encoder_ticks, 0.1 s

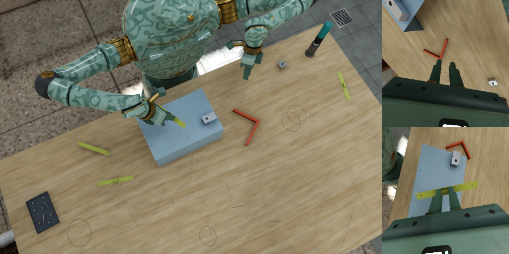R joints -16 121 54 122 156 -71 133, 447 -167 265, 8 53 -84, 88 35 31, 17. L joints 143 63 -94 141 136 -98 -27, 405 195 228, 31 -17 -94, -63 71 -33, 20. Torso joints 170. Base. Camera 862 -271 1384, -29 13 -95, 43 90 0
1866,3427,2660,3435,3828,1237,3557,17,3674,2763,983,3656,3597,933,1736,20,170,0,0,2048

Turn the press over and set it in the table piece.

1925,3448,2579,3447,3808,1150,3692,0,3657,2851,937,3662,3632,866,1734,22,172,0,0,2048
